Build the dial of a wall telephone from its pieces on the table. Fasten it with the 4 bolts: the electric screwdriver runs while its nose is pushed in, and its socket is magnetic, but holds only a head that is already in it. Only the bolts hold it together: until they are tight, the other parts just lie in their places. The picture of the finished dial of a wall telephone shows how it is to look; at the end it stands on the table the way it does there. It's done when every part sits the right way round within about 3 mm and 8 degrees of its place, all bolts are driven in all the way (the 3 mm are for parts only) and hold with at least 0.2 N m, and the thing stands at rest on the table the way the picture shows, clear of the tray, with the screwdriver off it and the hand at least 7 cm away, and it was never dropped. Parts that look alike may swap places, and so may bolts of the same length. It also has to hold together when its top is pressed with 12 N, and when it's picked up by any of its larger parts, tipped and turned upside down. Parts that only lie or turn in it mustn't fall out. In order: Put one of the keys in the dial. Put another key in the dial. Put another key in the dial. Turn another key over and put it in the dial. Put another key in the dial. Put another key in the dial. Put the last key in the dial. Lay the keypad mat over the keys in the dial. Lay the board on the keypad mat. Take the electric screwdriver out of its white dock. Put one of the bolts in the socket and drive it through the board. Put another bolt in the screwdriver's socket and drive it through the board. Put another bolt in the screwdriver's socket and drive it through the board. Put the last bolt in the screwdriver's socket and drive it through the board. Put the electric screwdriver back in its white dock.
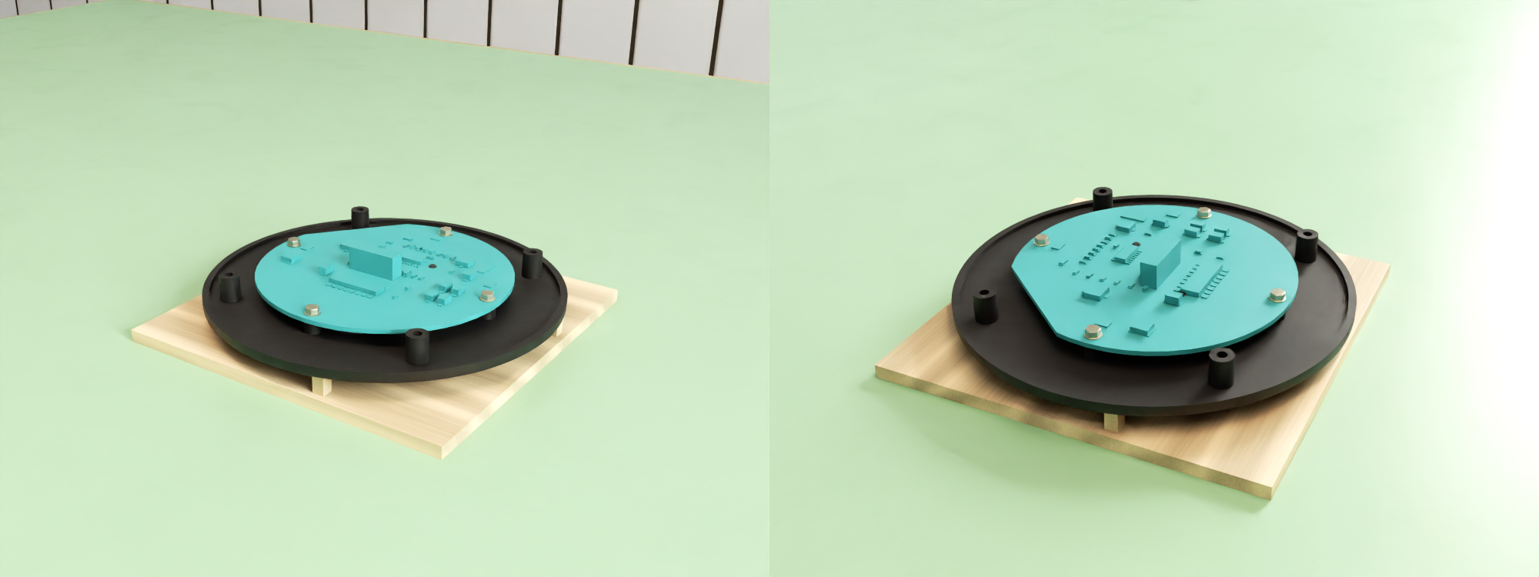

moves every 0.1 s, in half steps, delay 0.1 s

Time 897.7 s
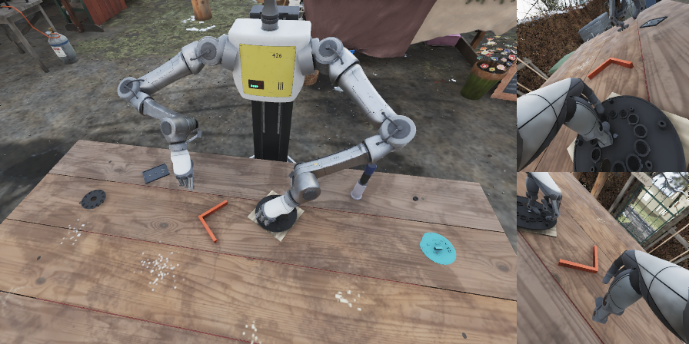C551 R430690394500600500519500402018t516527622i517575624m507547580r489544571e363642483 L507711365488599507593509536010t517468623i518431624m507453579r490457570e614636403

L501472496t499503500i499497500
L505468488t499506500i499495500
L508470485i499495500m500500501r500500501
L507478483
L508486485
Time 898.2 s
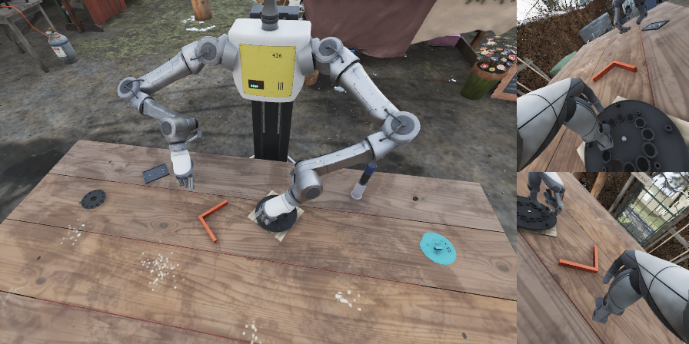C551 R430690394500600500519500402018t516527622i517575624m507547580r489544571e363642483 L507705363488599507593509536017t516472623i517426624m507453579r490457571e614631402

L505492491
hold
hold
hold
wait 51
R502494501 L500494503
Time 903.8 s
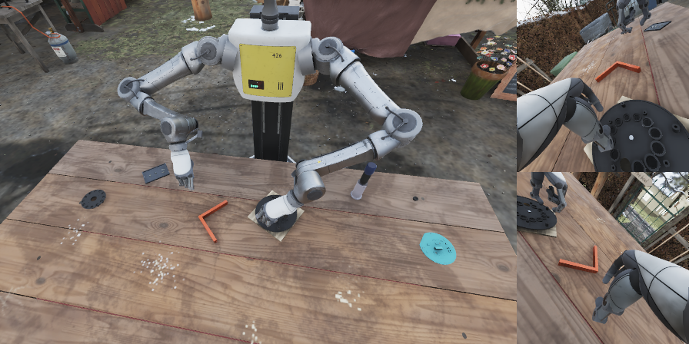C551 R430690394500600500519500402018t516527622i517575624m507547580r489544571e363642483 L508703361488599507593509536018t516474623i517425624m507453580r490457571e614628401

R502484501e501486496 L500484503e494480495
R502468501e501470498 L502468501
R500454503e501456498 L502454501
R502446504e501448498 L502446504e496448499
R502438501e501440496 L502440504e496440499
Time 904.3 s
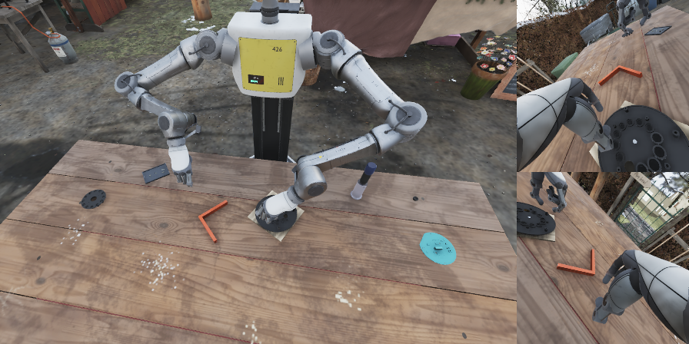C551 R430684394500600499519499402018t516527622i517575624m507547580r489544571e363636483 L508697361488599507593509536018t516474623i517425624m507453580r490457571e614622401

R502434501e503434497 L502434501e494434498
R502432501e504434498 L502432501e493432499
R502434501e507436501 L500434503e492434501
R502442501e509440502 L500440503e492442503
R502450501e510450504 L500450503e492452503
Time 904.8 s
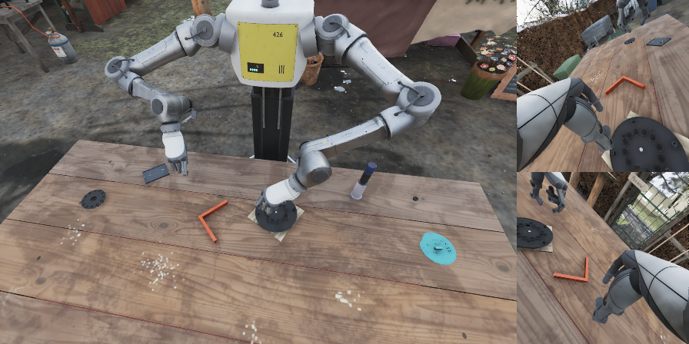C551 R430666394500600499519499402018t516527622i517575624m507547580r489544571e361619482 L508679361488599507593509536018t516474623i517425624m507453580r490457571e614605400

R502464501e512462505 L502464501e492464503
R502478501e512478505 L502480501
Le492492503
hold
hold
